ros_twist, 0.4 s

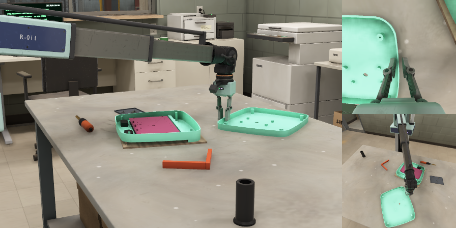R 976 337 27, 0 0 -100, -60 80 0, 16. Base. Camera 56 -1239 473, 40 89 -23, 91 -41 -1

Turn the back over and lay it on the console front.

twist: {linear: {x: 0.000, y: 0.000, z: -0.002}, angular: {x: 0.00, y: 0.00, z: 0.00}}
gripper: {position: 0.000}
cmd_vel: {linear: {x: 0.000, y: 0.000}, angular: {z: 0.000}}
